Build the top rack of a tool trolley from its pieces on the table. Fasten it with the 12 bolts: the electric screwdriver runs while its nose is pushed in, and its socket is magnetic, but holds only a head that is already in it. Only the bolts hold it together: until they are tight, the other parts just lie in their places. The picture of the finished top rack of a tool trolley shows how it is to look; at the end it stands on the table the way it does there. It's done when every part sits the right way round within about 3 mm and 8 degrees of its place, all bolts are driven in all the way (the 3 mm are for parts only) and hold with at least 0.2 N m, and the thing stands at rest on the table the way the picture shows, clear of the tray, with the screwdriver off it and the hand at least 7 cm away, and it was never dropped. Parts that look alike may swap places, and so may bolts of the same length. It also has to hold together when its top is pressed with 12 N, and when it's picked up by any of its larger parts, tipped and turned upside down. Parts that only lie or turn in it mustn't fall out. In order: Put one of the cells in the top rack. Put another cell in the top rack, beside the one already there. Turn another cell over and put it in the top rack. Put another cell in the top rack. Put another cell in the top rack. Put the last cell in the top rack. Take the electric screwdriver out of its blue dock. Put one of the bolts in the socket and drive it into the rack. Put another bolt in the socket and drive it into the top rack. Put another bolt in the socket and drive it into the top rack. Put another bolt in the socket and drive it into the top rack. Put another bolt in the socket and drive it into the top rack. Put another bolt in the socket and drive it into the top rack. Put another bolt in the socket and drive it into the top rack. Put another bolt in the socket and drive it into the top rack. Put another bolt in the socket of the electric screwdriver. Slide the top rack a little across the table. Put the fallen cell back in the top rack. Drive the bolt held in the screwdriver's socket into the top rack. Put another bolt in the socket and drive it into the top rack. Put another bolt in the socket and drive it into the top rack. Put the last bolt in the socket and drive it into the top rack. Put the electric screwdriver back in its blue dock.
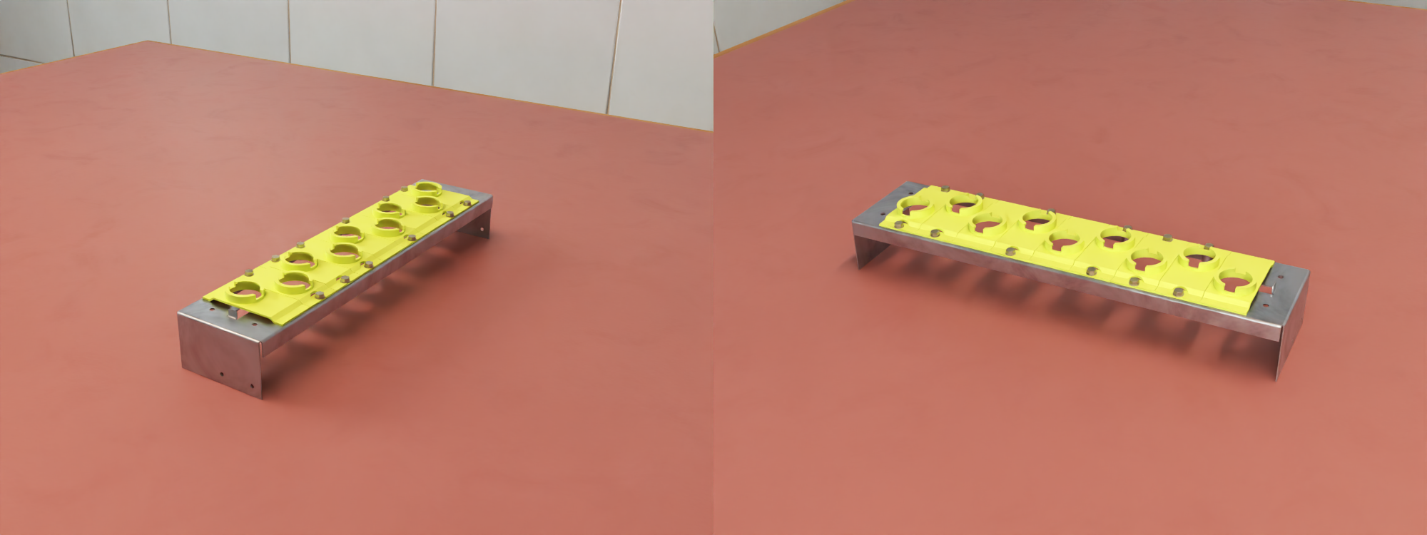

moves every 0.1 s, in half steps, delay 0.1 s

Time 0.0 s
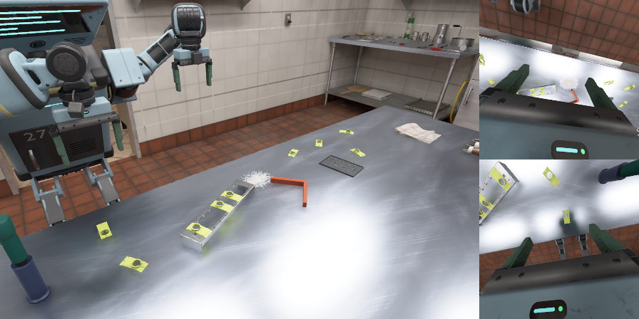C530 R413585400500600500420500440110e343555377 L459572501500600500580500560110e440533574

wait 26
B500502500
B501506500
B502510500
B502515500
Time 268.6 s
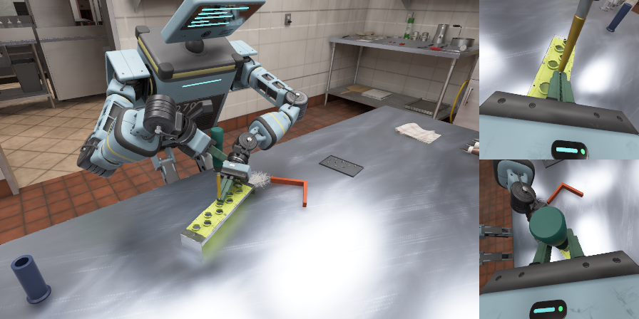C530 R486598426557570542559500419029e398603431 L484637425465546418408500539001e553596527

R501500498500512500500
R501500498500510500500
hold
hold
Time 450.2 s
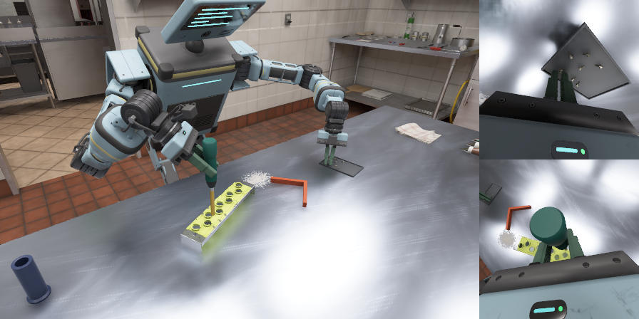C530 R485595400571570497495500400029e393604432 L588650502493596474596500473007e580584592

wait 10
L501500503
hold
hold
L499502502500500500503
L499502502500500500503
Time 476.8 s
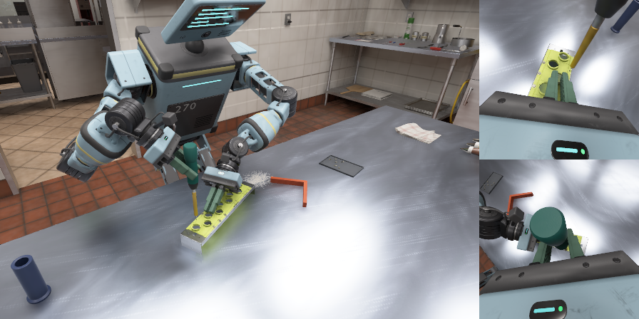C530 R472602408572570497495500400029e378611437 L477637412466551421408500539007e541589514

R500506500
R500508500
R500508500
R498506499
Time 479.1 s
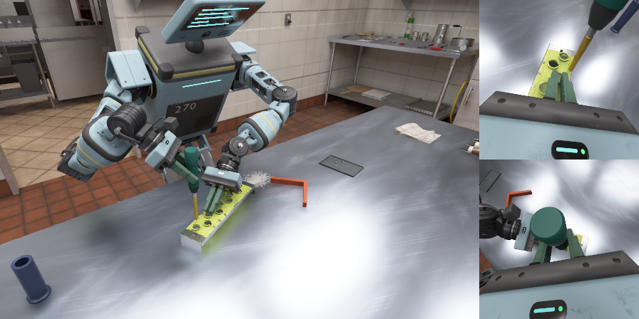C530 R472605408571570497495500400029e378612438 L477637412466551421408500539007e541589514

R498502499
R499502497
hold
R501502498
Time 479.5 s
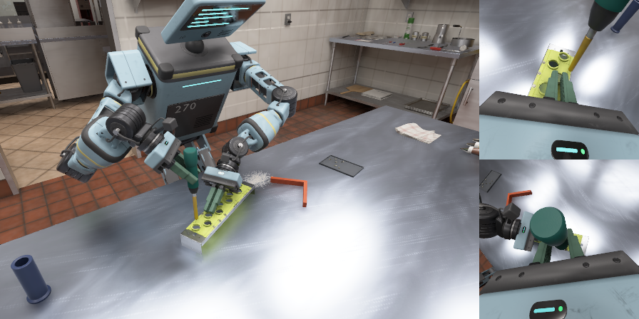C530 R472605408572570497495501400029e377612438 L477637412466551421408500539007e541589514

hold
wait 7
Re485486497
hold
hold
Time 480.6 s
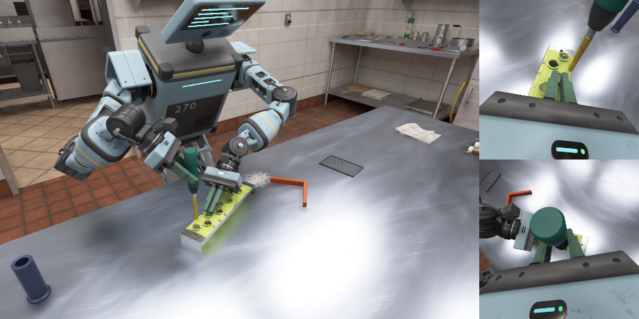C530 R472605408572570497495501400029e376611438 L477637412466551421408500539007e541589514

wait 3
R501506498
hold
R501506498
R501506498
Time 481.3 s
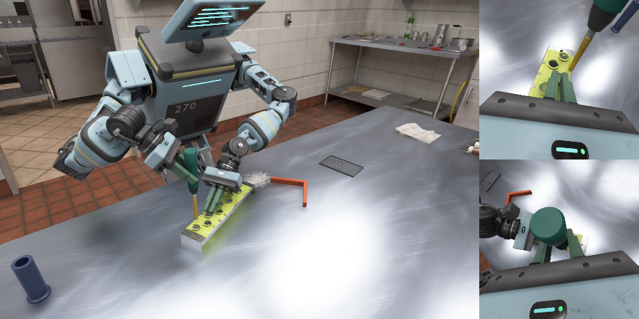C530 R472605408572570497495501400029e375610438 L477637412466551421408500539007e540589514

R501508498
hold
hold
R501508498
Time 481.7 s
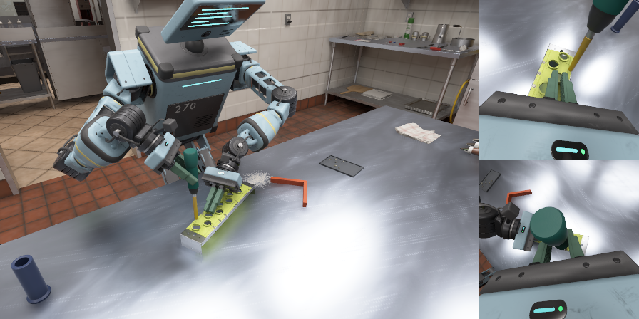C530 R472605408572570497495501400029e375611438 L477637412466551421408500539007e540589514

hold
hold
R501508498
hold
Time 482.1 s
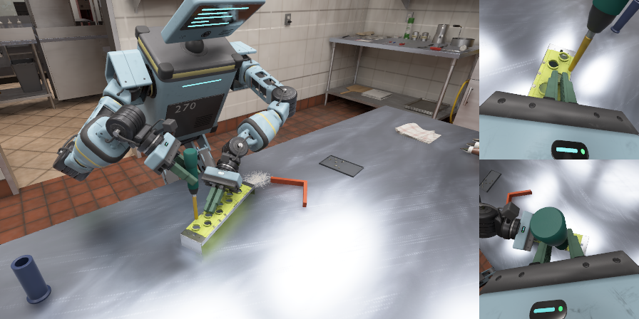C530 R472606408572570497495501400029e375611438 L477637412466551421408500539007e540589514

hold
hold
R501510498
hold
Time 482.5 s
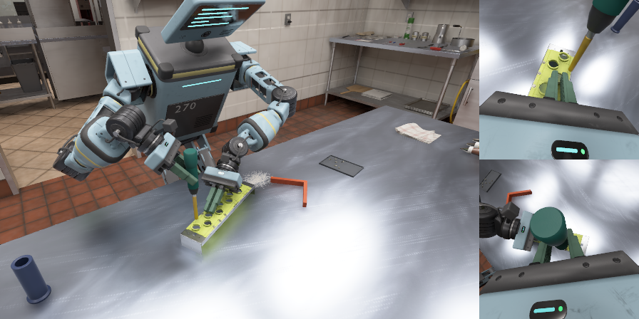C530 R472606408572570497495501400029e375611438 L477637412467551421408500539007e540589514

hold
R501508498
R503508499
hold
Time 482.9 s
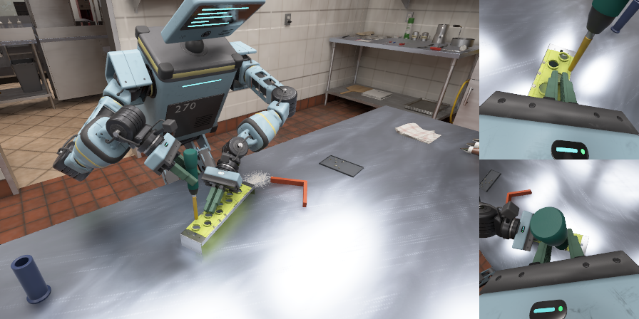C530 R471606408572569497495500400029e375611438 L477637412467551421408500539007e540589514

hold
hold
R501510498
hold
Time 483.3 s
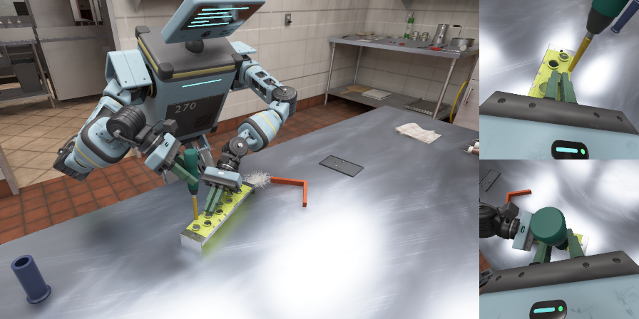C530 R472606408572570497495500400029e375611438 L477637412467551421408500539007e540589514

hold
hold
hold
hold
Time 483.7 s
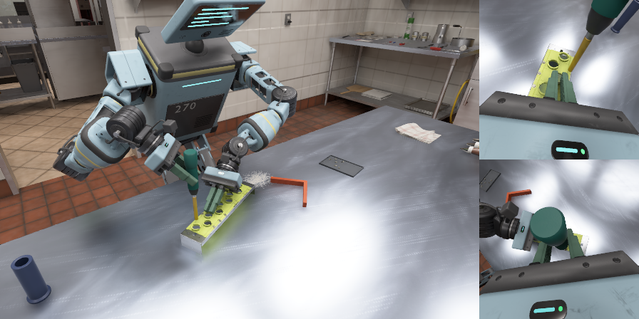C530 R472606408572570497495500400029e375611438 L477637412467551421408500539007e540589514

hold
hold
R503510499
hold
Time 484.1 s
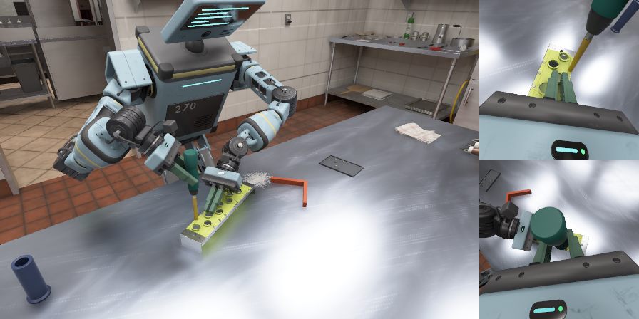C530 R472606408572570497495500400029e375611438 L477637412467551421408500539007e540589514

hold
hold
hold
hold
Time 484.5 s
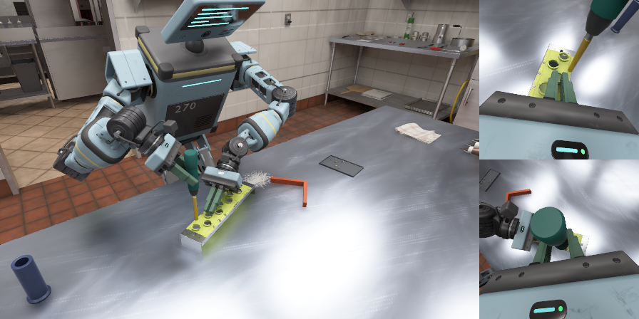C530 R472606408572570497495500400029e375611438 L477637412467551421408500539007e540589514

R501510498
hold
hold
hold
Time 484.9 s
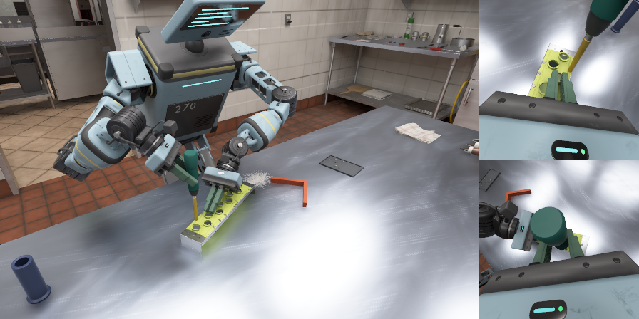C530 R472607408572570497495500400029e375611438 L477637412467551421408500539007e540589514

hold
Re485486497
hold
hold
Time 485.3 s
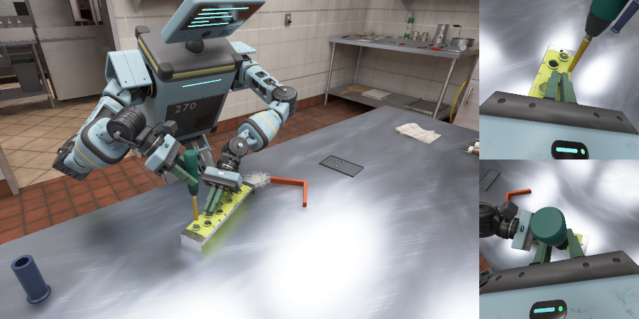C530 R472607408572570497495500400029e374610438 L477637412467551421408500539007e540589514

hold
hold
hold
hold
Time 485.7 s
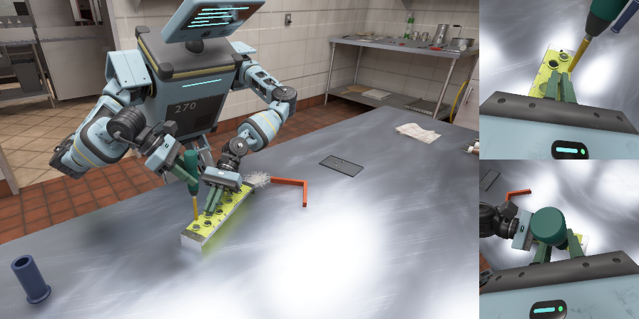C530 R472607408572570497495500400029e373609438 L477637412467551421408500539007e540589514

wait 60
R503504499
R503502499
R501498498
R501492498
R501486498
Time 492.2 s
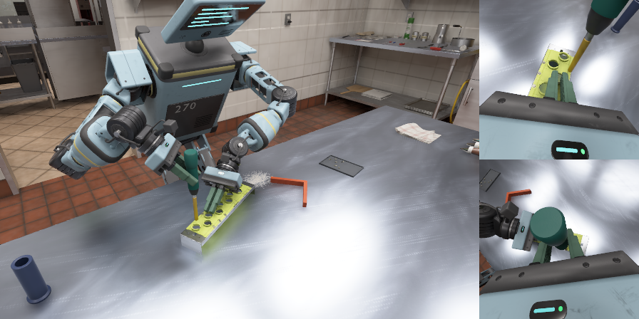C530 R472606408572570497495500400029e373609438 L477637412467551421408500539007e540589514

R500476500
R500462500
R500462500 L501504503
R501462498 L502500504
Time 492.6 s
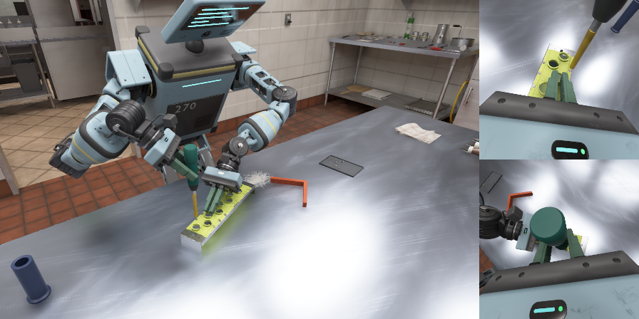C530 R472601408572570497495500400029e375607436 L477637412466551421408500539007e541589514

R500466500 L503490509
R499476502 L507478519
R502486501 L511468527
R500492500 L519462537501498503500
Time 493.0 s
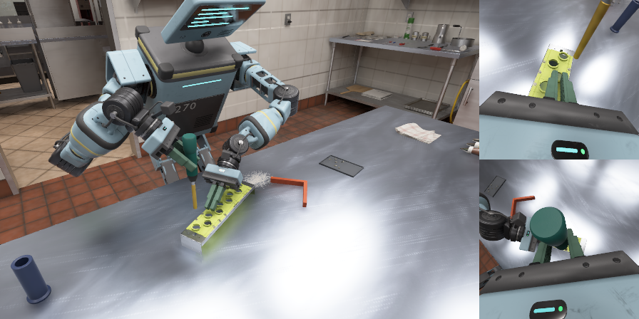C530 R472595408571570497495501400029e377604434 L478635414467552421408500539007e543587515

R500498500 L525462545504494508500
L533472548513486516500
L539484546521478526500
L544496542528470538500
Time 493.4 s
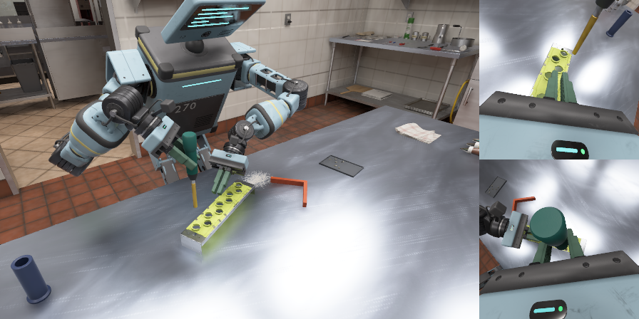C530 R472594408572570497495501400029e377603434 L483628423468554422406493534007e552584522

L548504537532462543500
L549508535532460543500
L547508534532458543500
L549506535533456541500
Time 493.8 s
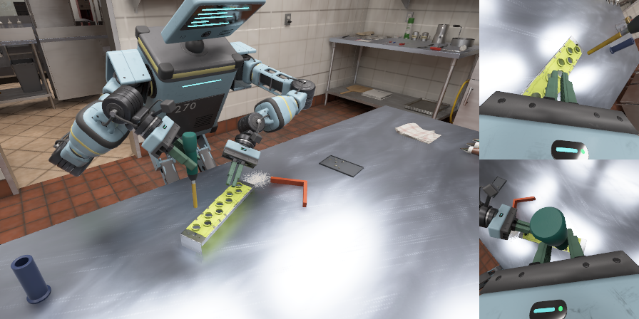C530 R472594408572570497495501400029e377603434 L494628432471561427408460503007e560586530

L550508536531456540500
L549506535529454539500
L549508535530452537500
L549506535529450536500
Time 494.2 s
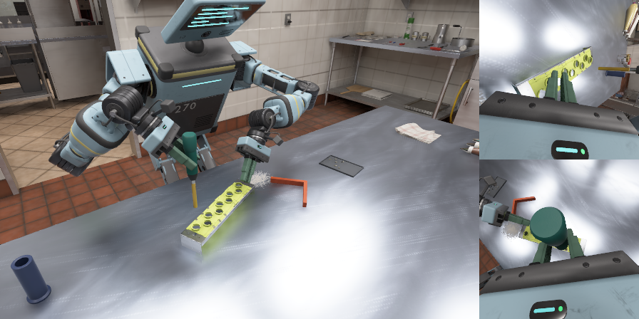C530 R472594408572570497495501400029e377603434 L505629439475570433431438462007e565589538

L547508534527450535500
L549508535527450535500
L549506535527448532500
L548506537527446532500
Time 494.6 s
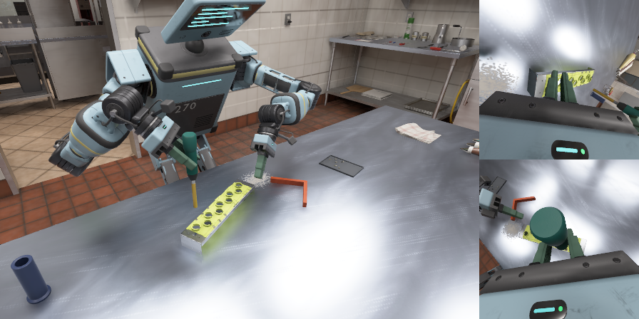C530 R472594408572570497495501400029e377603434 L515631447479577440470436429007e569592545

L548508537525444531500
L550508536524444528500
L549506535524444528500
L549506535523442527500
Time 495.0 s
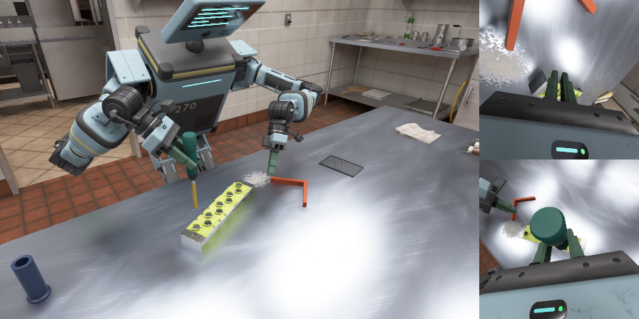C530 R472594408572570497495501400029e377603434 L526632455484584448518451415007e572593552

L550508536522440524500
L550508536521440523500e512494525
L549506535521440523500
L549506535520438521500
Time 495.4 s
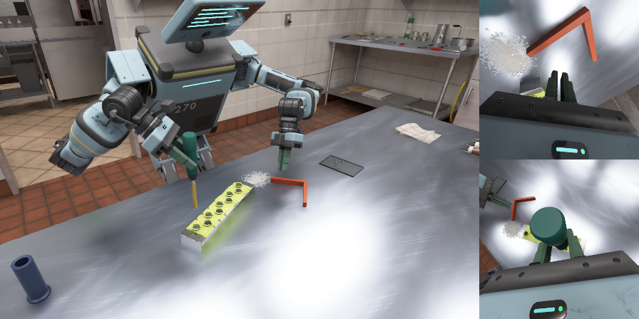C530 R472594408572570497495500400029e377604434 L537634463489589456563472427007e574593558

L549506535518438519500
L550506536517438518500
L550506536518436517500
L550504536517436514500
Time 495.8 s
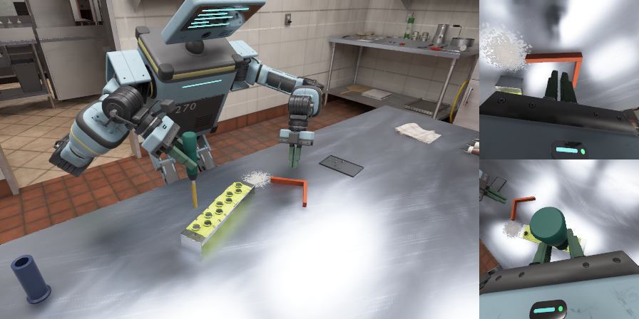C530 R472594408572570497495501400029e377604434 L548635471493593465592492463007e576593563

L548504537516436513500
L548504537514434512500e507492522
L548506537512434511500
L550504536513434509500
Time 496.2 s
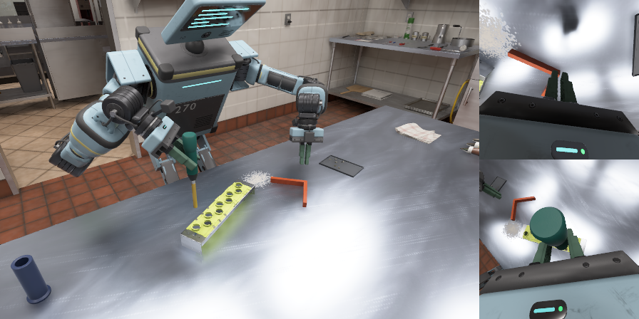C530 R472594408572570497495501400029e377604434 L559636479499597474599504512007e577592568

L550504536512434508500
L552506537511430505500
L554506538509428504500
L554504538508430503500e503490517
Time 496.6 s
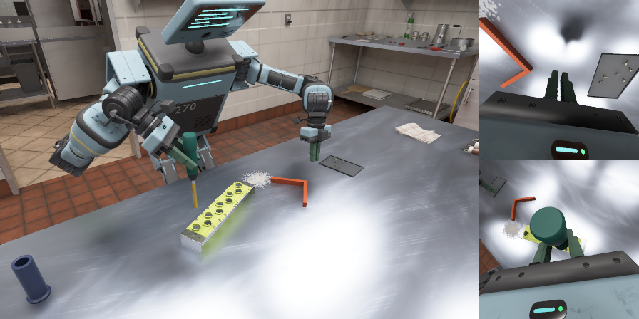C530 R472594408572570497495501400029e377604434 L571637487504599484580506560007e578592572

L552504537509432501500
L550504536508432498500
L549506538505432496500
L549504538503434495500
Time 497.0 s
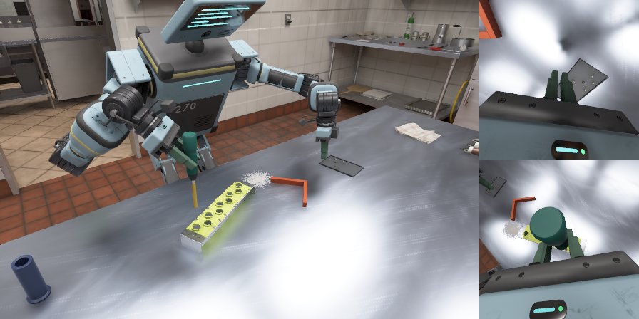C530 R472594408572570497495500400029e377603434 L582638495509599494538502593007e579591575

L549504538504434493500
L549502535503432492500
L547506534503436492500e502496508
L540514529503446492500
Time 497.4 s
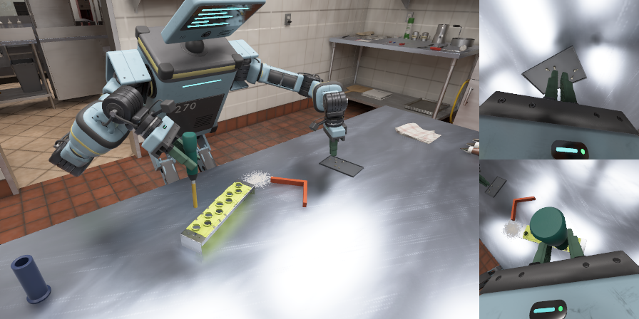C530 R472594408572570497495501400029e377603434 L593639503515599503487499599007e579591578

L530522523501458491500
L519530515499474494500
L510532507499486497500
L503526502
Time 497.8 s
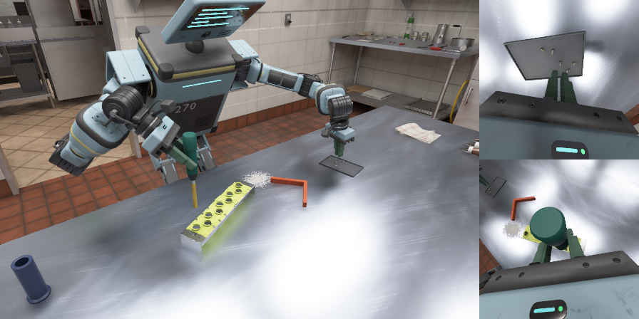C530 R472594408572570497495501400029e377603434 L600643508518598509456500590007e579592580

L500516500
hold
L499502502
hold
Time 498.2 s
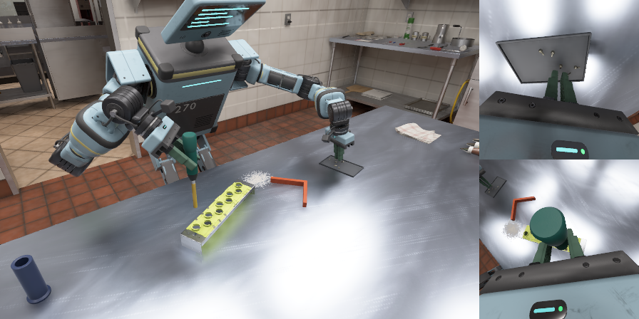C530 R472594408572570497495500400029e377603434 L601647509518598510453500589007e578594580

hold
hold
L500500500
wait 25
L500500500500498500493
L500504500500490500500
L500506500500486500500
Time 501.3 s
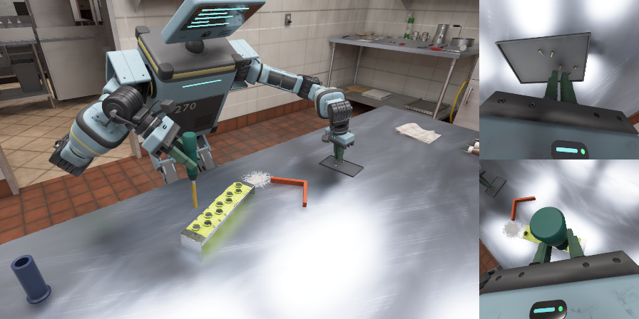C530 R472594408572570497495501400029e377603434 L601647509518598510453500588003e578594580

L502508501500488500500
L502508501500492500500
L500508500
L498504499
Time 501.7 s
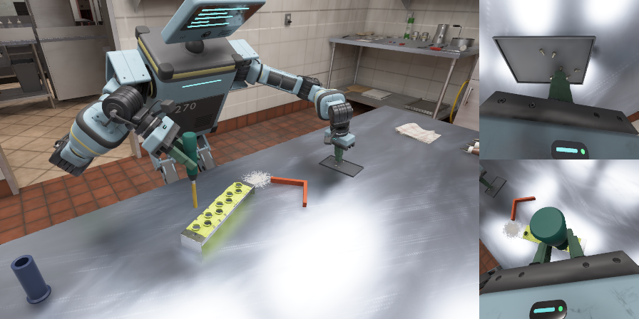C530 R472594408572570497495501400029e377603434 L601649509517598511446500584000e578595579

L495502497
L490500493
L488500492
L488500492
